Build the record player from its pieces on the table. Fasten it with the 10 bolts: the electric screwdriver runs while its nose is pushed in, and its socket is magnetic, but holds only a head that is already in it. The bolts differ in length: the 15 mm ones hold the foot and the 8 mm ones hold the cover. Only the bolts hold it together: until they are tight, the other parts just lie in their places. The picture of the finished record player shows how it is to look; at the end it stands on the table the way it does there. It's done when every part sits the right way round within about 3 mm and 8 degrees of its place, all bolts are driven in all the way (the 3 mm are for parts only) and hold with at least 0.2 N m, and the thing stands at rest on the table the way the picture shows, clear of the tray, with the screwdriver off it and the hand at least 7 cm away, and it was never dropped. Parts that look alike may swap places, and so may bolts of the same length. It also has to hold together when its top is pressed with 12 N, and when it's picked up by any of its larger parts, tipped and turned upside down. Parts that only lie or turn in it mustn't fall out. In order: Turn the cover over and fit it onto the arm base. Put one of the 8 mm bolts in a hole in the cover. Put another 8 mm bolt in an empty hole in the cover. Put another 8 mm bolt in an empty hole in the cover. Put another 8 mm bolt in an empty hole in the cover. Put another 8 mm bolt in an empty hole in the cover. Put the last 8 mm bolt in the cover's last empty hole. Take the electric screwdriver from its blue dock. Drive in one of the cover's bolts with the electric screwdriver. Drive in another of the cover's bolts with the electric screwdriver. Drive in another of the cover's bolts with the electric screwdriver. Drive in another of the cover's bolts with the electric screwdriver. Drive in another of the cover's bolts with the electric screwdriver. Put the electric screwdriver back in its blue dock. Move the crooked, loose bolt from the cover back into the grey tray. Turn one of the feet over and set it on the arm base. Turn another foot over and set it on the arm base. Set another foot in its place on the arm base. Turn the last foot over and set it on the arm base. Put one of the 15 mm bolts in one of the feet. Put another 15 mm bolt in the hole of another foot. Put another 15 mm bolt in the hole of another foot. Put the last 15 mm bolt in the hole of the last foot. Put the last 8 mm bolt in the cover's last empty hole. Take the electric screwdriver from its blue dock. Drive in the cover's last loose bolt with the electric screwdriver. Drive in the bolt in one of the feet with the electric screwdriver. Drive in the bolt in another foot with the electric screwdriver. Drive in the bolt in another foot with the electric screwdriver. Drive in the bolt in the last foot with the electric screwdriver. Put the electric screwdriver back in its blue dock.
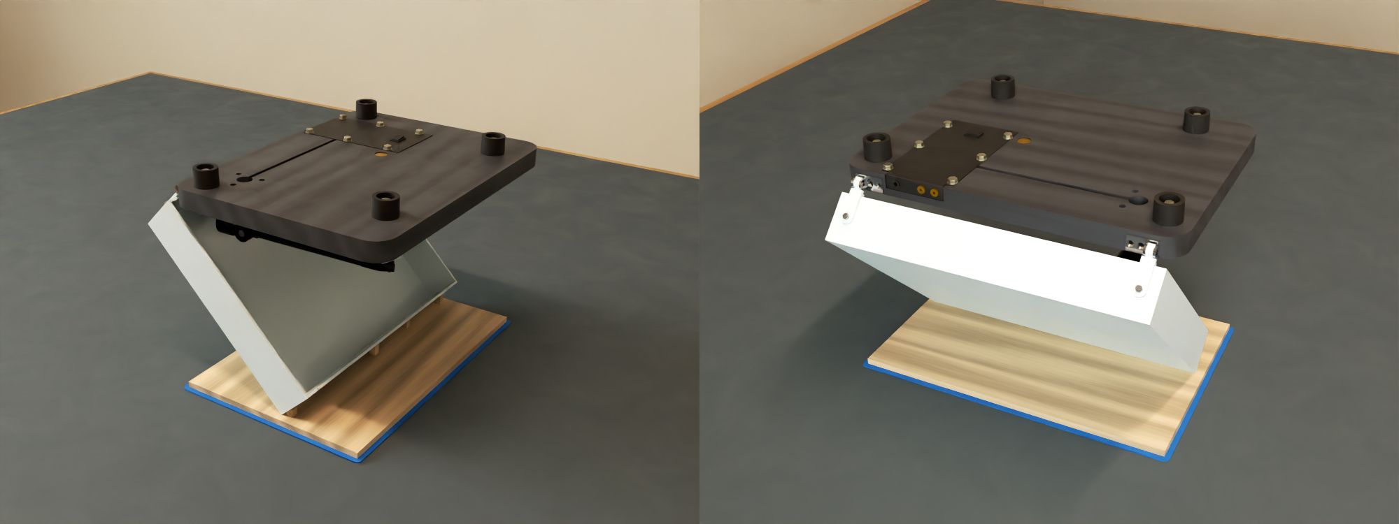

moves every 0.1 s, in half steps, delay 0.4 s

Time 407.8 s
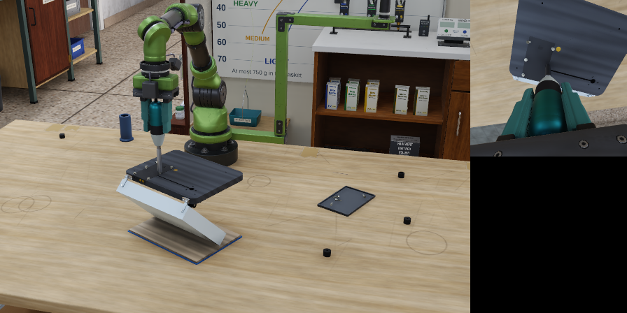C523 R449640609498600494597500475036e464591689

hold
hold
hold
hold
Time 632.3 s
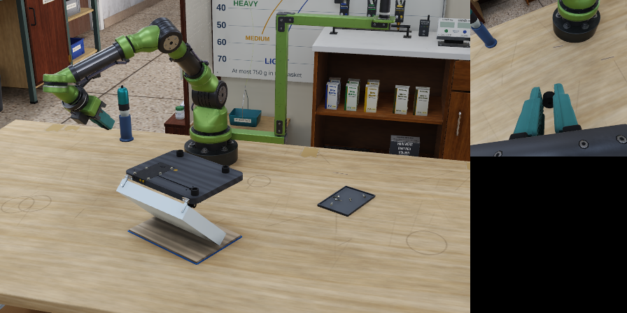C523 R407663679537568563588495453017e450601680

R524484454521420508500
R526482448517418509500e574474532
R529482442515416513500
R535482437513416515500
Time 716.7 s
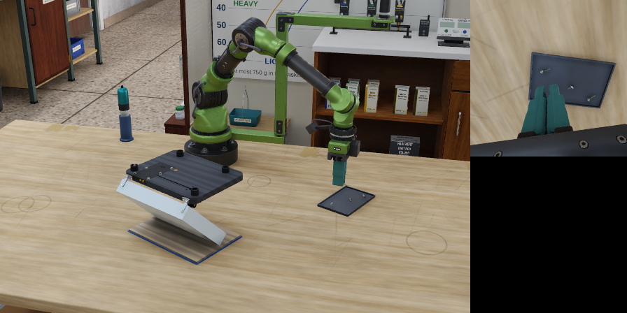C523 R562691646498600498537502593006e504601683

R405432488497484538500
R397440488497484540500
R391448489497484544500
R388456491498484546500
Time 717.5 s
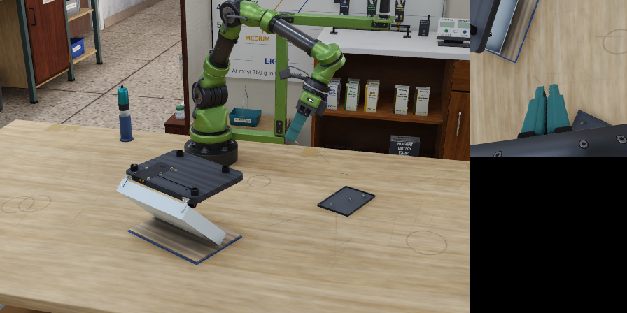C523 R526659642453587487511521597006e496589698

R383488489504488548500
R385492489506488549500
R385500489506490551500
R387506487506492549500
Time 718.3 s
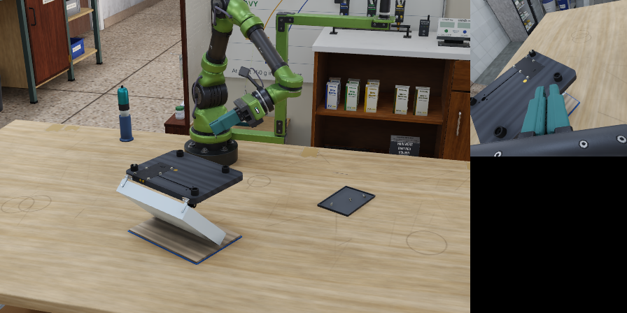C523 R476651638411539476479511597006e490584704

R480520498
R494512500502500502500
hold
R500502500
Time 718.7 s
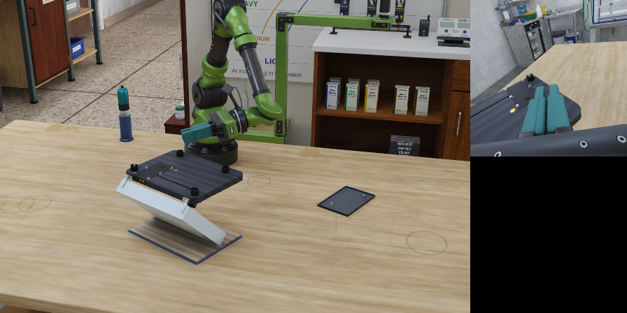C523 R460656637405517474474502597006e491587698

hold
hold
hold
hold
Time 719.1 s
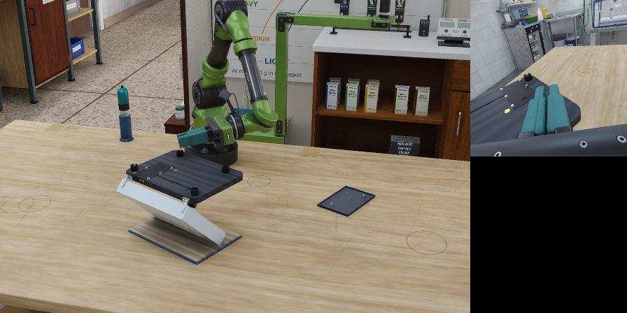C523 R458658637405516474474501597006e492589695

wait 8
R500502500
R500506500
R498510500
R498510500
hold
hold
hold
hold
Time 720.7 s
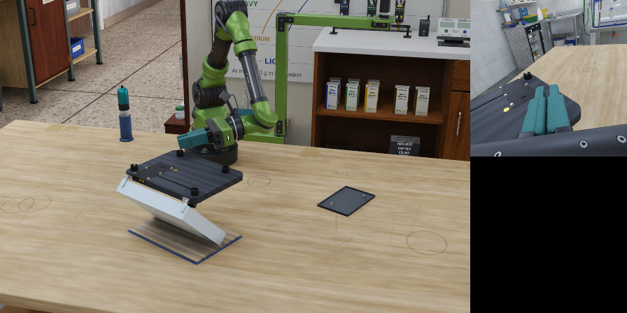C523 R458659637405516474474501597006e492589695

hold
R502502500e494500496
R502506502
R500508502
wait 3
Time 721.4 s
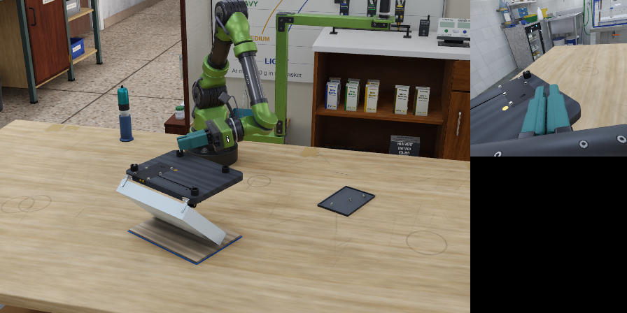C523 R458660637405516474474501597006e492589694

hold
hold
hold
hold
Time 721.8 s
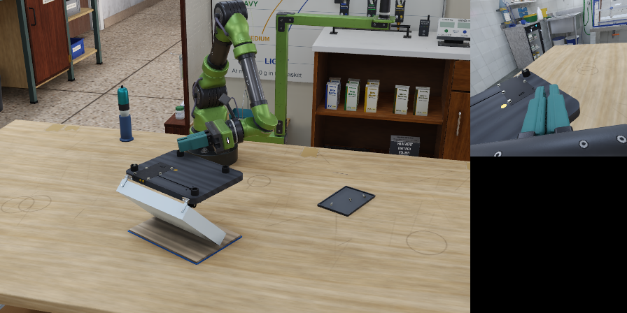C523 R458661637405516474474501597006e492590693

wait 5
R500500498
hold
R500500498
hold
hold
hold
hold
R500500500500500500514
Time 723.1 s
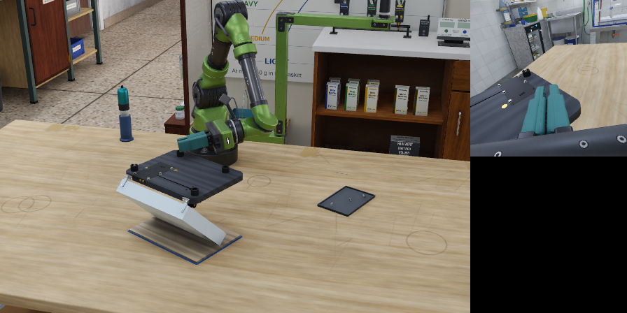C523 R458661637405516474474501597006e492590693

R500500500500500500508
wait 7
R502496500
R506488502
R508480503
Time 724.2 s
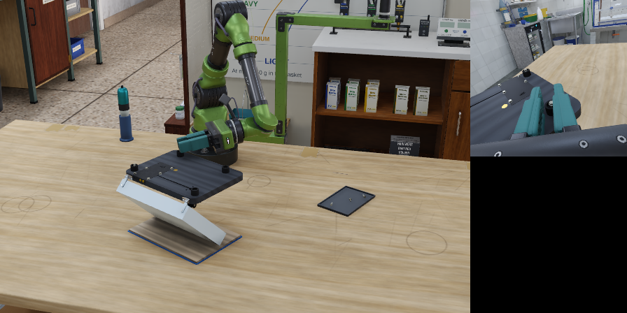C523 R458661636405516474474501597014e492590693

R512478505
R510484505
hold
hold
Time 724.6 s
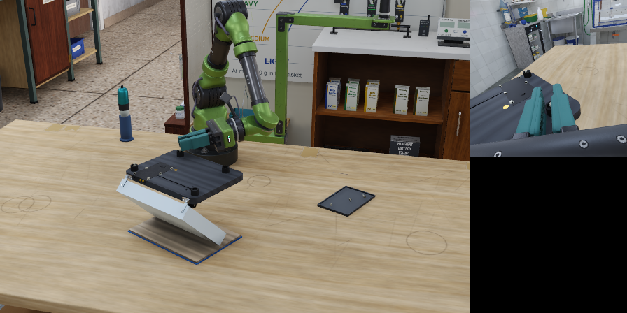C523 R459660637405516474474501596014e492589694

hold
hold
hold
hold
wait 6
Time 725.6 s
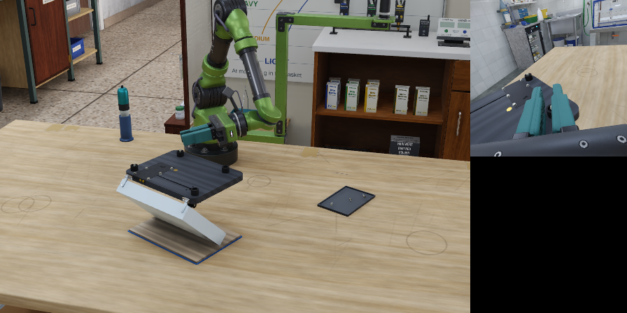C523 R460657637405516474474501597014e491588696

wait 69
R502498500
R510492501502500496500
R522484502509498493496
R540478503517496487500
R558476507526494480500
R577478512534490473506
R591486515539488467500
R603498516541486465500
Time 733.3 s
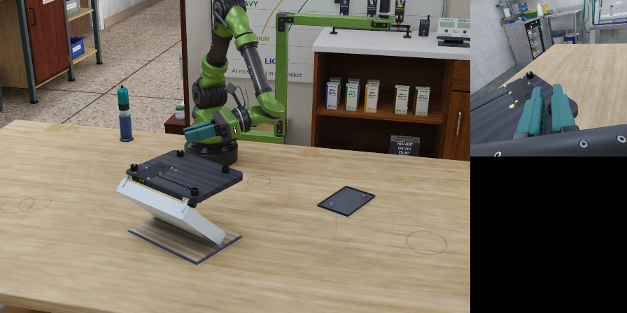C523 R464654638406521474473497596014e491587698

R609508517539484465500
R609514517537480465500
R607518517535478465500
R605522516533478464500
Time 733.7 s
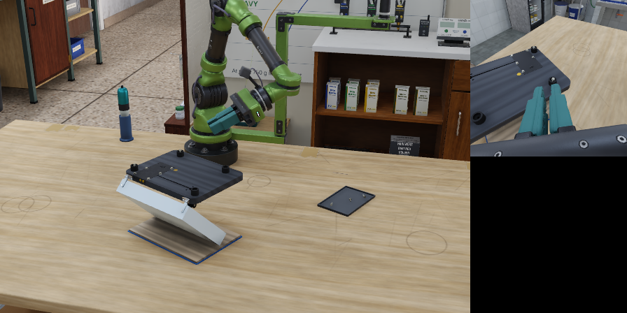C523 R481651640415547476463480591010e489584706

R605526514531476464500
R607532515529476464500
R607538515527474464500
R603546516523474464500
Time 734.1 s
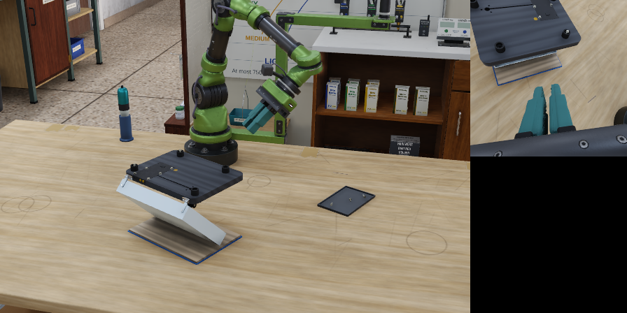C523 R505654644434573481444469576010e490584706

R599554516521474466500
R593560513519474467500
R589568511517476467500
R579576510513478469500
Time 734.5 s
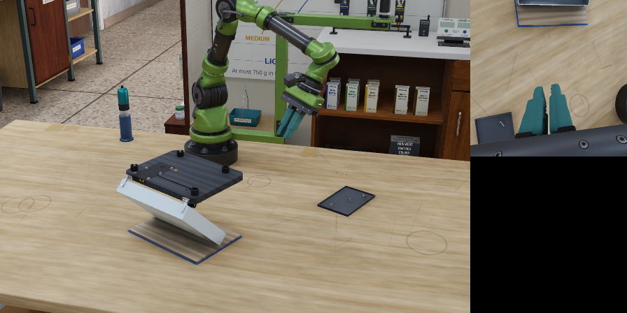C523 R528661647459590488423472557010e493586702

R567584509510480473500
R556592508508484479500
R542592507505490482500
R528584506503494488500
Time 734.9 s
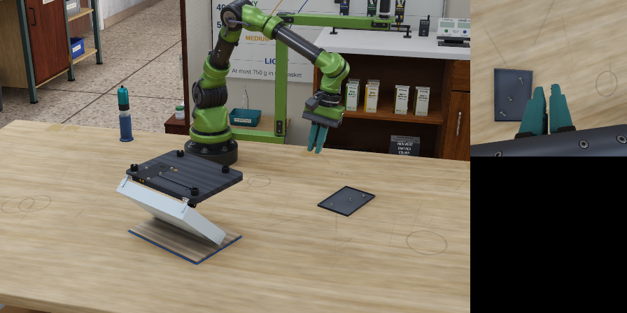C523 R548674651483598495409486538010e497590695

R516570505500496494500
R508550505
R504532502
hold
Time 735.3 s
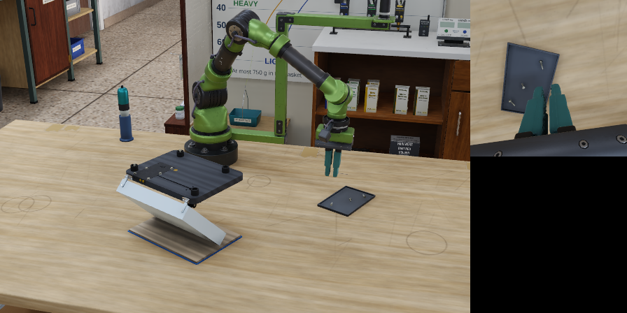C523 R560692653498600500404498528010e500597686

R500504500
hold
hold
hold
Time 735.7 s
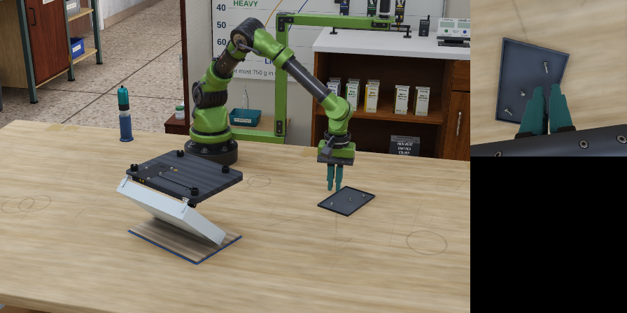C523 R561702653500600500404500526010e503601682

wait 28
R498502500
R496506494
R495512486
R492520475
R490528469500502500500
R494526475
R497520486
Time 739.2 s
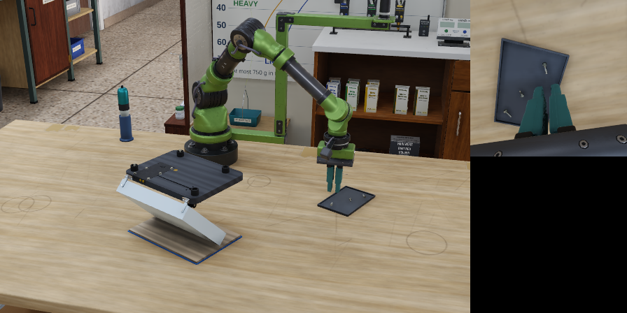C523 R561702653500600500404500526010e503602682

R498514496
R500508498
R500504500
hold
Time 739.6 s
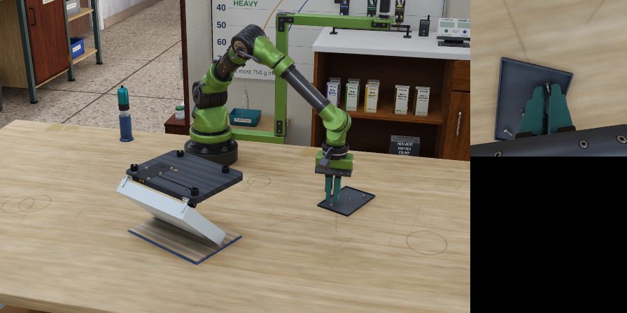C523 R560707648500600500404500527010e504605678

hold
R500500500500500500490
hold
hold
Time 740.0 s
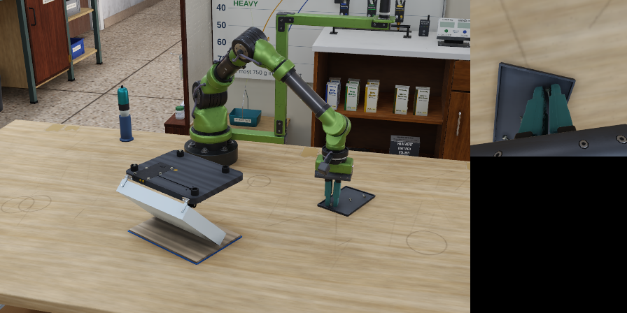C523 R559710647500600500404500527010e504607677

hold
hold
hold
hold
hold
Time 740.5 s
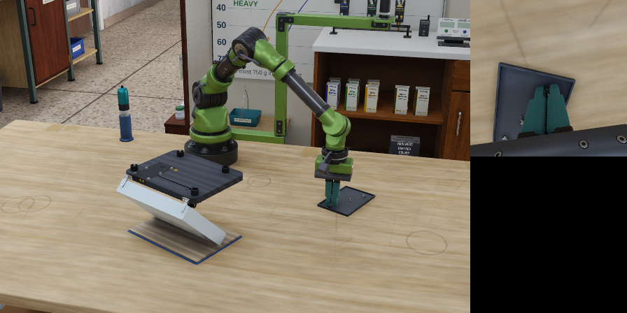C523 R559710647500600500404500527006e504607677

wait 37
R502496500
R502490504
R505486508
R511490513
R515498515
R513510513
R507516509
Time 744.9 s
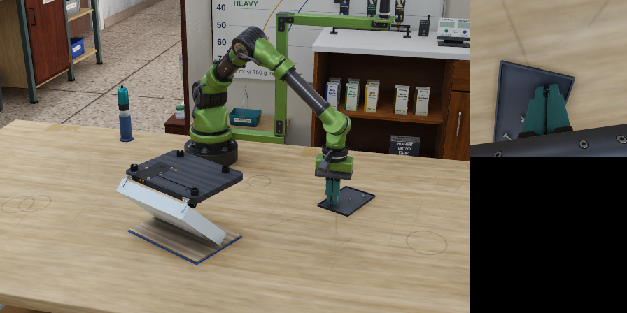C523 R560708647500600500404500527006e504606678

R502512502
R500506500
hold
R500504500500500500514
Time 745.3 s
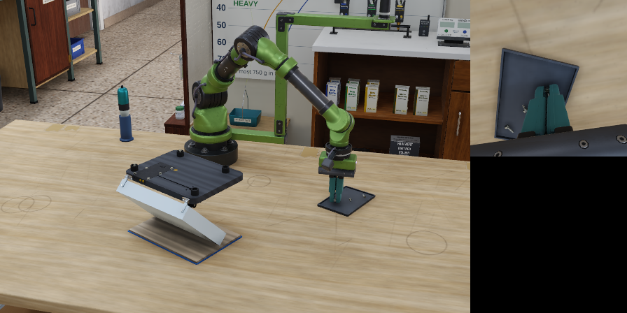C523 R562709650500600500404500527006e506606679

R500504500500500500509
hold
hold
hold
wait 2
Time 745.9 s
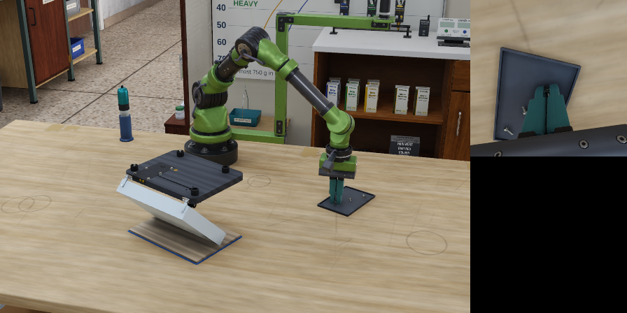C523 R562710650500600500404500527011e506607679

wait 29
R498502496
R495498486
R494498477500500500500
R496500478502498498500
R497502484504498498500
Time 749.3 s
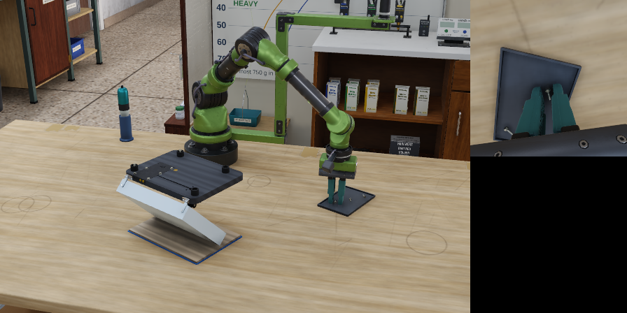C523 R563710650500600500404500527015e506607678

R499500490
hold
hold
hold
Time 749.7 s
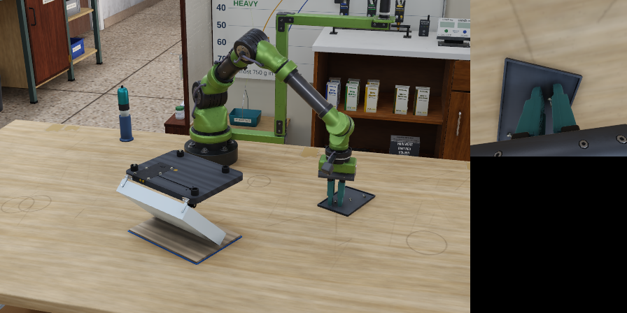C523 R562710647500600501404500526015e505608677

hold
R498498502
R498498504
R498498502
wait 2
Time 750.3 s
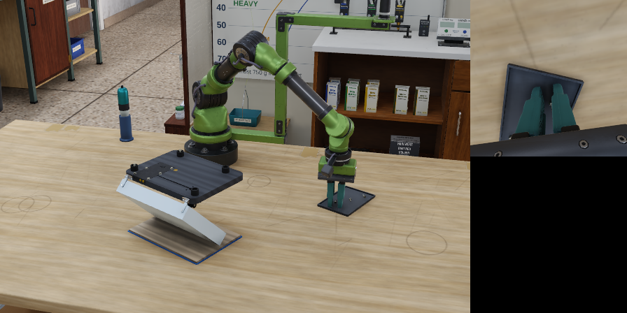C523 R561710645501600502404500526015e505609676

R500500500500500500485
hold
hold
hold
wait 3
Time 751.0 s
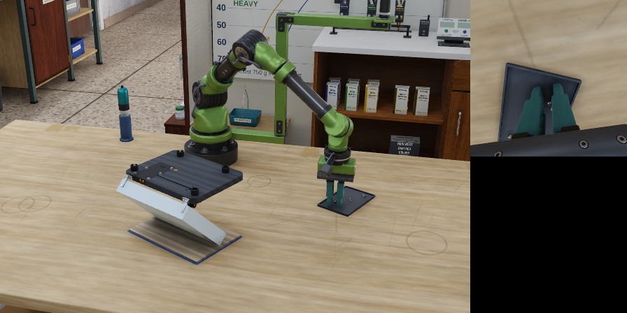C523 R561709646501600502404500526015e505608676

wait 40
R500494500
R498486500
R496470498
R494454498500500502500
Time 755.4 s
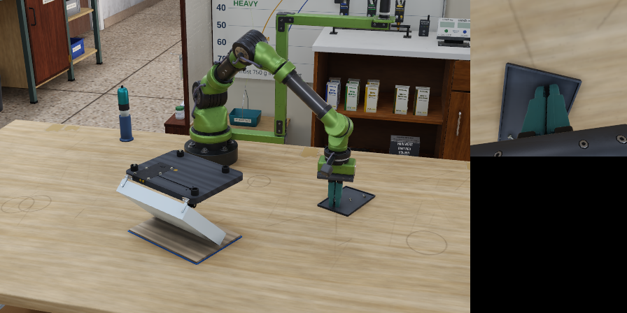C523 R561709646501600502404500526006e505608676

R491434493498502504500
R489418491495504508500
R481408488493508511500
R469406486491510517500
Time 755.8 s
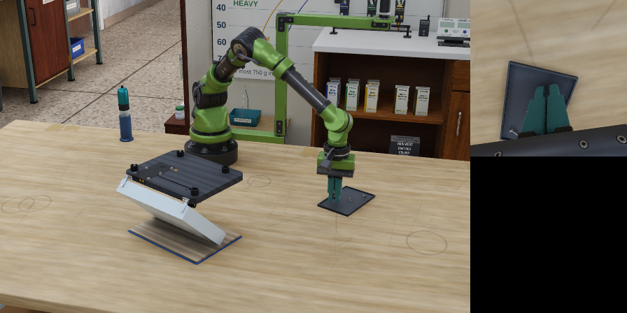C523 R560705646500600502404500526006e503606677

R457410481486512521500
R448414476482516525500
R436420471476518530500
R428426466471520534500
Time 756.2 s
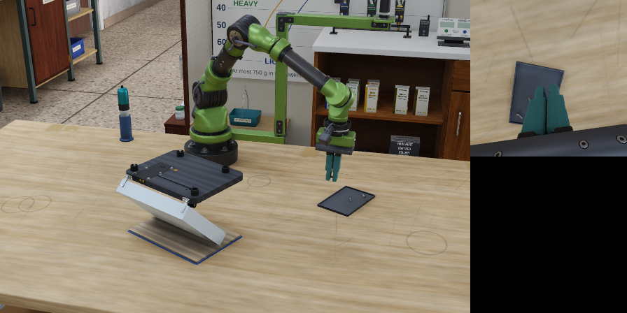C523 R557687643494600497405495531006e501599683

R419434461469522536500
R409442457465522535500
R403454454461522535500
R401466454459522537500
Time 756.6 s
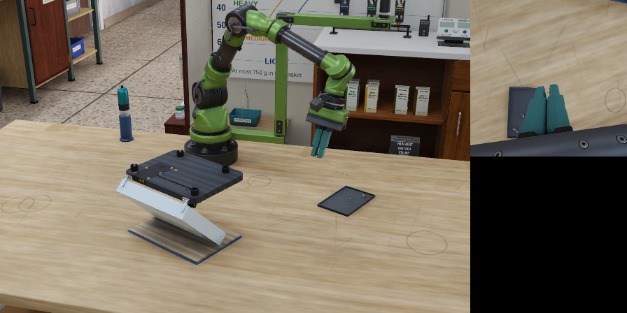C523 R545668638474595484411483543006e500593691

R403474454457520537500
R403480454455518537500
R405488454451516534500
R407496457451514534500
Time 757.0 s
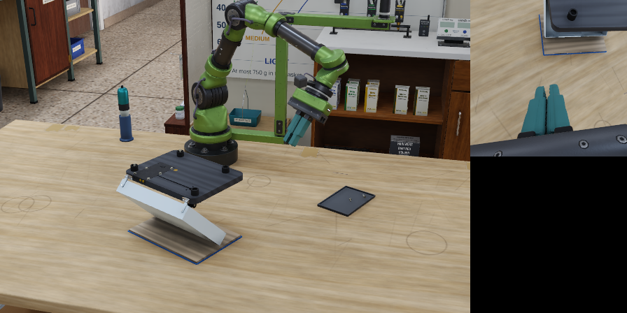C523 R525657629447578467426476563006e500590697

R417506463455510531500
R426516468460506527500
R442522475468504520500
R459522483479504512500
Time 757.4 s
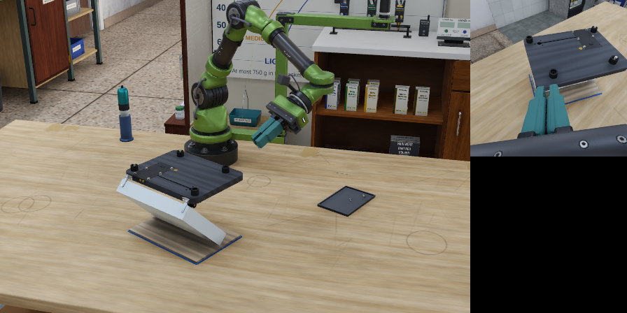C523 R504653619425548454441484579006e501590698

R477518488487502507500
R491514493
hold
R500502500
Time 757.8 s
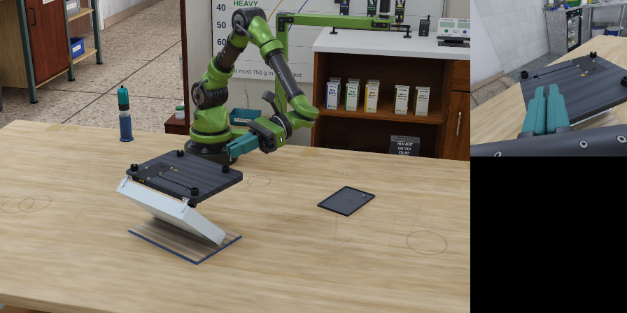C523 R490656613417520449447496585006e504594693

hold
hold
hold
R500500500
